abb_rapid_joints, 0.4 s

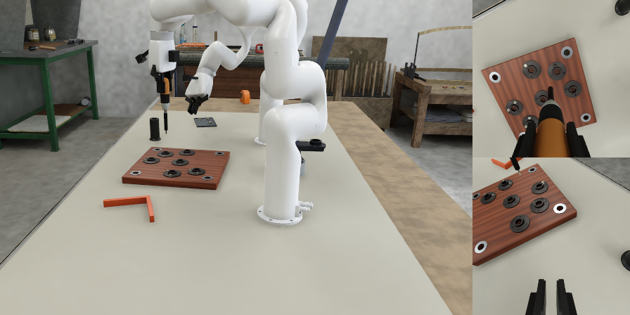R joints 3 -21 -27 158 45 54 71, 379 -319 145, 23 66 -72, 85 -50 -19, 11. L joints 57 12 -15 92 4 76 17, 444 -47 288, -1 -1 -100, -41 -91 1, 31. Camera 164 1414 565, 2 -94 -34, -100 -3 2
T_ROB_R: MoveAbsJ [3.3,-21.2,-26.8,158.2,45.3,53.5,71.1], vmax, fine, tool0;
T_ROB_R: g_MoveTo 11.0;
T_ROB_L: MoveAbsJ [57.2,12.3,-14.7,92.2,3.9,76.0,17.4], vmax, fine, tool0;
T_ROB_L: g_MoveTo 31.2;

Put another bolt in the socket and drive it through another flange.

T_ROB_R: MoveAbsJ [-4.8,-15.5,-25.0,152.1,30.9,52.1,86.5], vmax, fine, tool0;
T_ROB_L: MoveAbsJ [53.5,10.2,-16.3,102.3,3.8,68.1,11.7], vmax, fine, tool0;
T_ROB_L: g_MoveTo 19.6;
